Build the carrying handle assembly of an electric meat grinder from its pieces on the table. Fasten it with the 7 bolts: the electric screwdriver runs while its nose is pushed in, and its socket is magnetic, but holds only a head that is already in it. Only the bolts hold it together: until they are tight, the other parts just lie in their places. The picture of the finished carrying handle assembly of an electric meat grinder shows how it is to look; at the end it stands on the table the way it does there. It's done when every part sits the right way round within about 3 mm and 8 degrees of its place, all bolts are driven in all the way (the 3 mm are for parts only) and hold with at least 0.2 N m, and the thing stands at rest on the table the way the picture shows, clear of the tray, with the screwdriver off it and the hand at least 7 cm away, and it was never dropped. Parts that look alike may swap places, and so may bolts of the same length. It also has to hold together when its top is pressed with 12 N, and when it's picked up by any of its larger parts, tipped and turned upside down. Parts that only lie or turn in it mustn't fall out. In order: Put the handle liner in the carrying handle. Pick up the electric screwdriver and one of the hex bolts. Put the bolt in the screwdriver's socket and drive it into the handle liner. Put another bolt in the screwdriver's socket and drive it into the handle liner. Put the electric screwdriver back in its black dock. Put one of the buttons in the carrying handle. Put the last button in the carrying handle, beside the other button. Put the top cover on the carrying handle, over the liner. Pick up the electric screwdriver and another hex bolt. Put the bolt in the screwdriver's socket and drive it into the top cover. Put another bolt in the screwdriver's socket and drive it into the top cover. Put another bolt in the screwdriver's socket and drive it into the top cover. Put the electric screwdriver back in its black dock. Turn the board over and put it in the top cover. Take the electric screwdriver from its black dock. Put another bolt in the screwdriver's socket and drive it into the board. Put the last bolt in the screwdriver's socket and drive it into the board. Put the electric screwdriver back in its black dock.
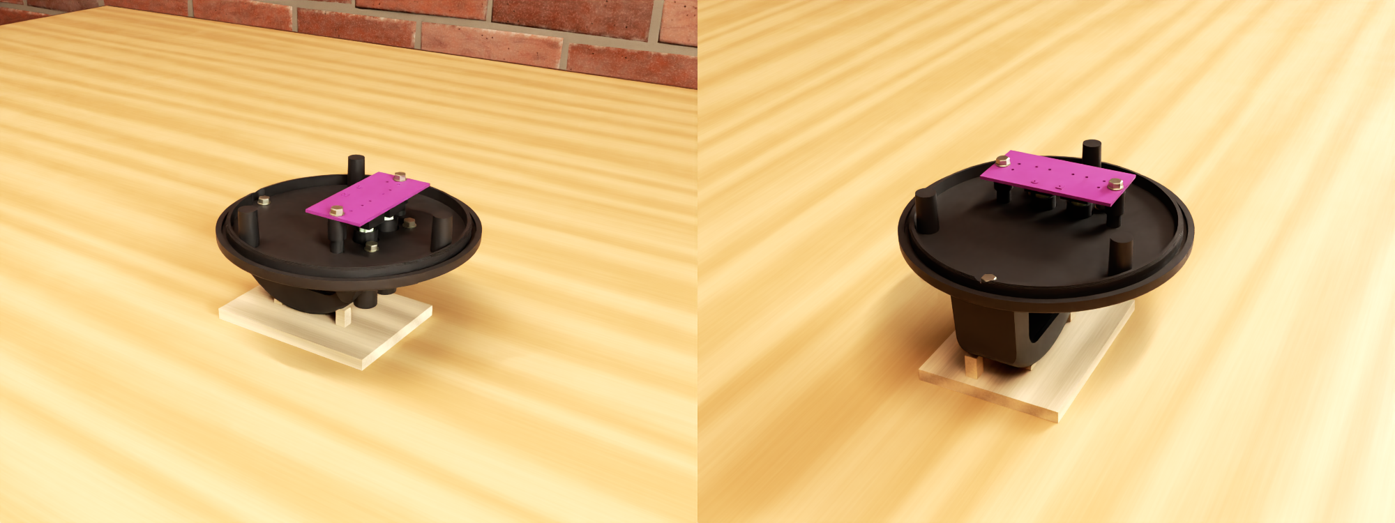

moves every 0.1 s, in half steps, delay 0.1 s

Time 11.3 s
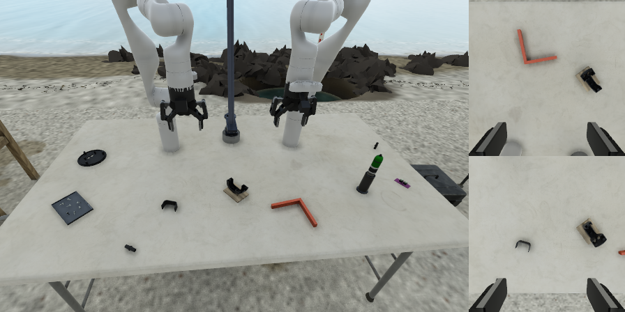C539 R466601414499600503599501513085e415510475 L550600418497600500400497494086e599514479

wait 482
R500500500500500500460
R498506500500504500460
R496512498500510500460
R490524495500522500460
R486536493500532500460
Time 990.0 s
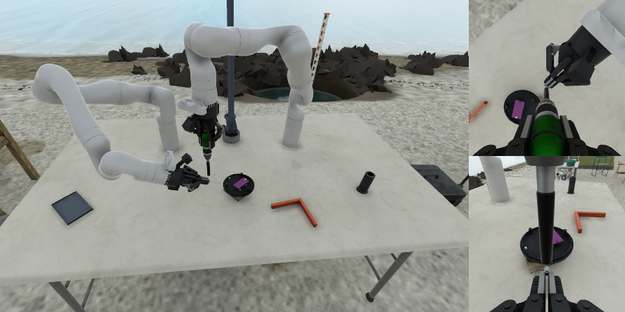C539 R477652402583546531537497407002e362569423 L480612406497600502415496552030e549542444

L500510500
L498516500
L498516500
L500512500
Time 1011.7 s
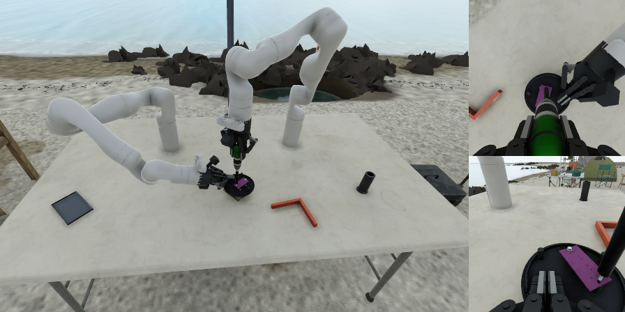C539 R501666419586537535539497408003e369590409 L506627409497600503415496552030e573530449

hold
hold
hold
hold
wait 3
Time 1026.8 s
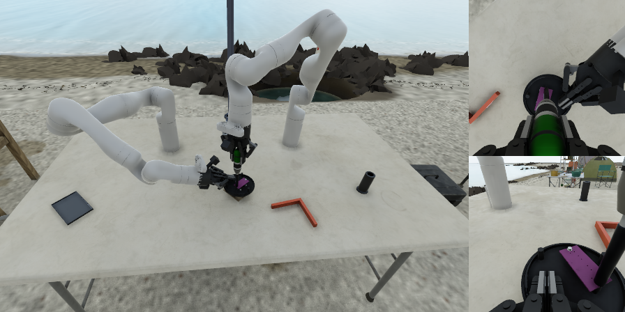C539 R502666419586537535539497408003e369590409 L506631409497600502415496552030e573531448

hold
hold
hold
hold
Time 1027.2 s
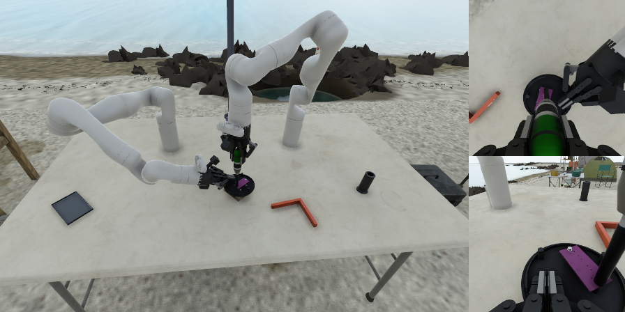C539 R502666419586537535539497408003e369590409 L506632409497600502415496552030e574532447

hold
hold
hold
hold
hold
hold
hold
hold
hold
hold
hold
hold
hold
hold
hold
hold
hold
hold
hold
hold
hold
hold
hold
hold
hold
hold
hold
hold
hold
hold
hold
hold
hold
hold
hold
hold
L502512500
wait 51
L500508500
L500504500
L500494500
R498510500 L502480500
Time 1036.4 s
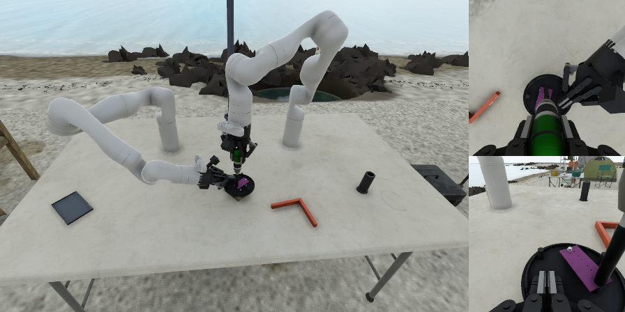C539 R502666419586537535539497408003e369590409 L506631409497600502415496552030e574532447

R498508500 L512466501500496500500
R496504500500500502503 L524450503500492500500
L544458505500484500500
L564468504500478500500
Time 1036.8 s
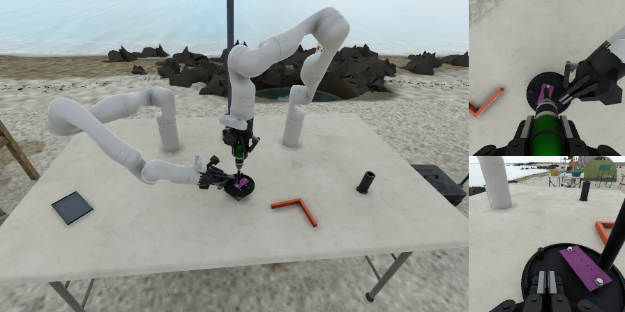C539 R502666419586537535539497408003e369590409 L509625410497600502413496550030e576529450

L584476507500472500500
R496504500 L596486508500468500500
R492496498 L602492510500466500500
R486484495 L604494510502466498500
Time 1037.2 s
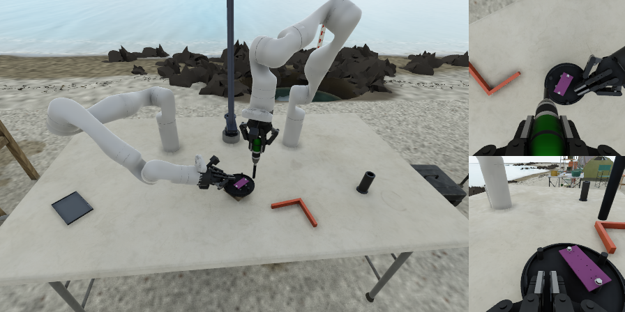C539 R502665419586537535539497408007e369589410 L528620412496600501404496529030e589520464

R476468493 L604494510502464498500
R468456492500500500540 L606494509500464500500
R450454491500500500540 L606494509500464500500
R434456492500500500540 L604494508502464500500
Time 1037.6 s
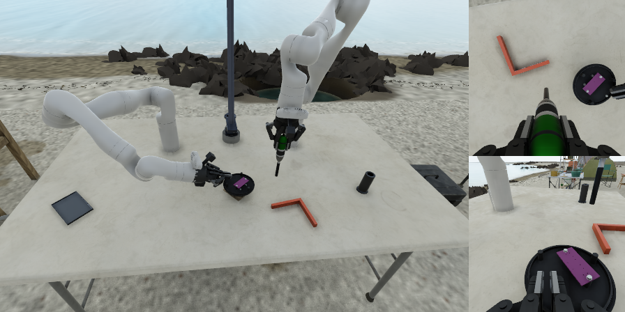C539 R496658417586538535539497408008e364581415 L551619414496600500400496502030e597515477

R419462489500500500540 L604492508502464500500
R410464492500498500521e454456557 L608492509500466498500
R402468492 L608492511500466498500
R400472492 L606494511500464500500
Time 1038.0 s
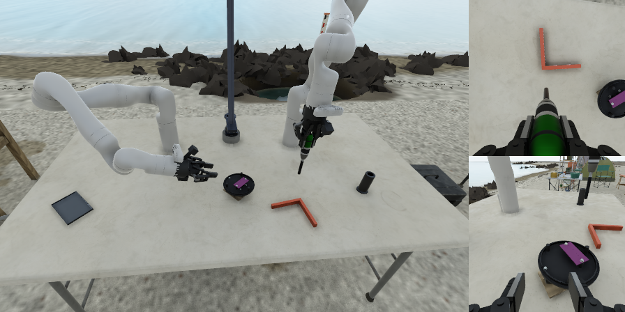C539 R478650416586538535539497408050e353571428 L574618416496600499403496476030e601512489

R400476492 L606494511500464500500
R404476492 L606496511500464498500
R416478493 L606492511500464498500
R434482494 L606494511500464500500
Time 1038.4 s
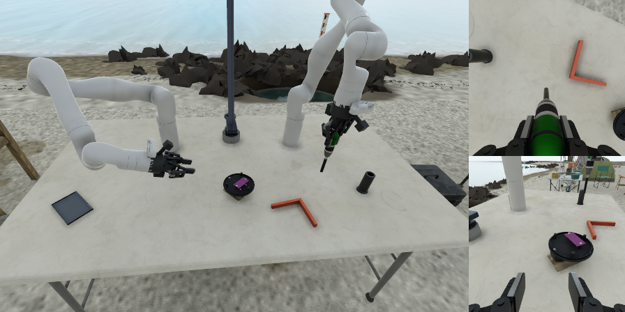C539 R459645414586538535539496408050e346568438 L594617419497600498412496454030e602511494

R454488495 L604492508500466500500
R470494496 L604494510500466500500
R486498499 L604494510500464498500
L604496510500464498500
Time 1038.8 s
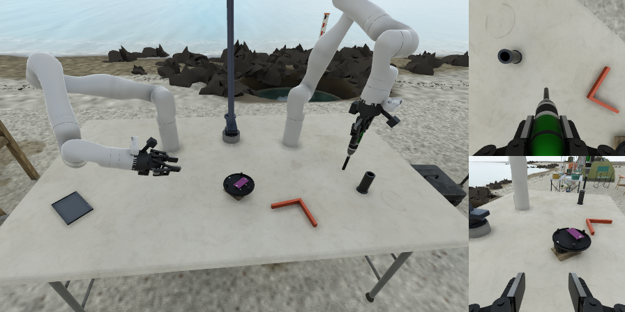C539 R448642413586538535539497408050e343566444 L620615421497600497429496429030e606511496

R500500500 L598500510500466500500
R500500500 L592506510500470500500
L576518509500476500500
L558530506500480498500
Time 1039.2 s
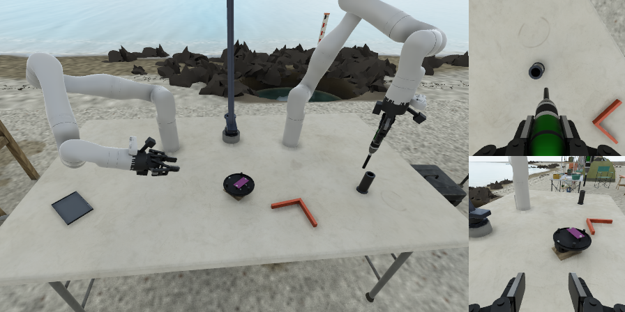C539 R448642413586538535539497408050e343566444 L640616424498600497448496415030e612513494

L536548504500488498500
L516560501500494498500
L506568500
L500568500
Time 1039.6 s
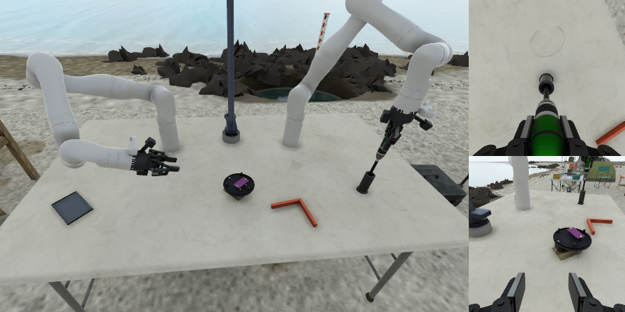C539 R448642413586538535539497408050e343566443 L647626425498600497455497411030e616515492

L498564502
L496556500
L498546500
L500536500
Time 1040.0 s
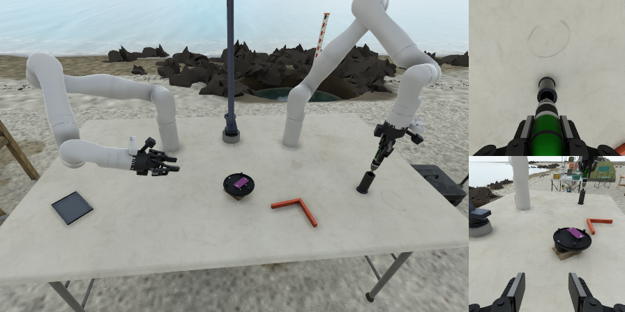C539 R448642413586538535539497408050e343566443 L647640425499600497456497410030e621518488

L500526498
L498520498
L500514500
L500510500
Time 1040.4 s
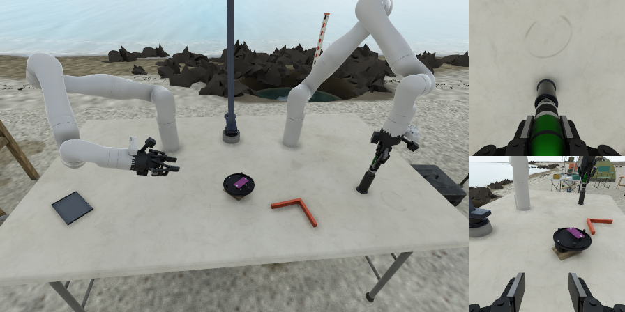C539 R448642413586538535539497408050e343566443 L647647424499600497455497411030e623520485

L500504500
hold
L500504500
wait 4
L500504500500500502522
hold
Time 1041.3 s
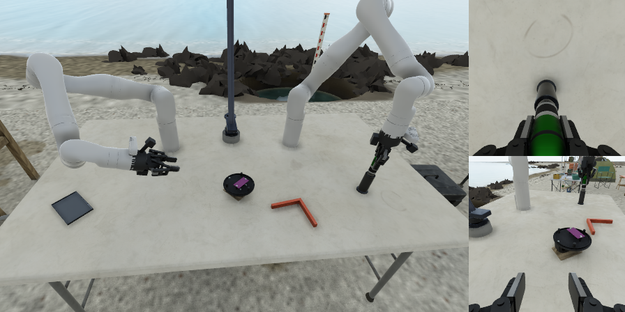C539 R448642413586538535539497408050e343566443 L647648424499600497455497411030e624520484

hold
hold
L500500500
L500498500
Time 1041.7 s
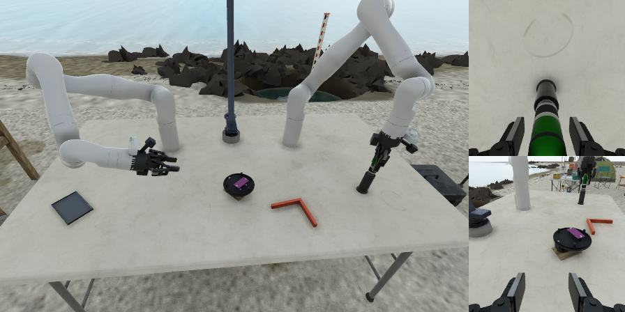C539 R448642413586538535539497408050e343566443 L647648424498600497455496411052e624520484

L500494500
L500486500
L500476500
L500462500
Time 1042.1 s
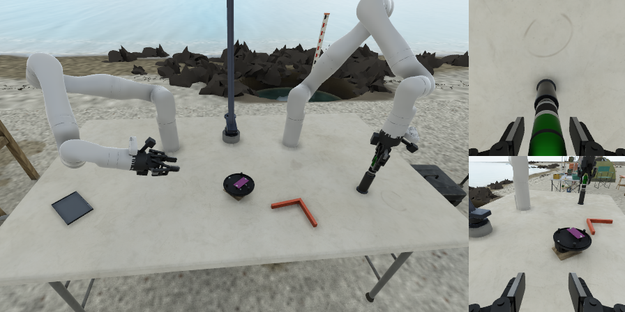C539 R448642413586538535539497408050e343566443 L647646425498600497455496411052e623519486

L500448500
L500436500
L500426500
L500428500
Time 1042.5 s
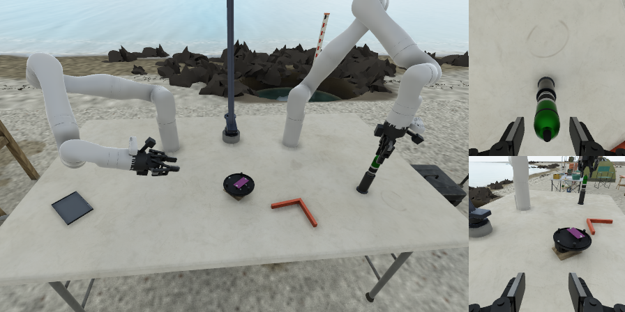C539 R448642413586538535539497408050e343566443 L647634425498600497455496411052e618516490

L500438500
L500456502
L500472500
L502486500
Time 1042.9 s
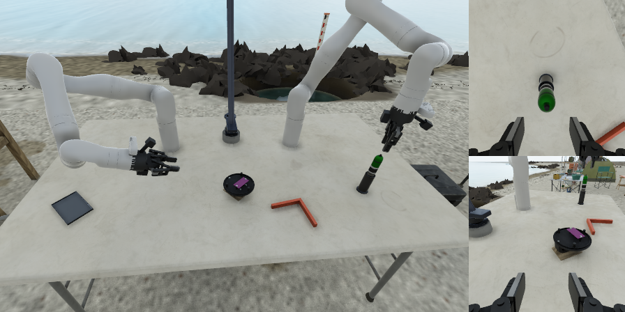C539 R448642413586538535539497408050e343566443 L647622425498600497455496411052e615514493

hold
L500500500
hold
hold
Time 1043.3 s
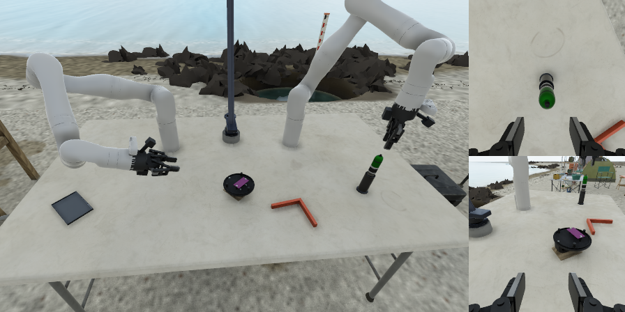C539 R448642413586538535539497408050e343566443 L647621425498600497456496410052e615514493

hold
hold
hold
hold
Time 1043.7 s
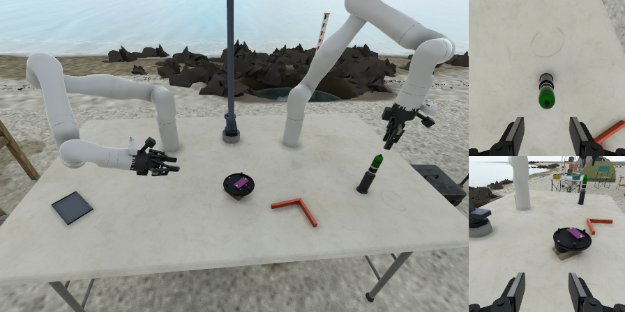C539 R448642413586538535539497408050e343566443 L647621425498600497456496411052e615515493

hold
hold
hold
hold
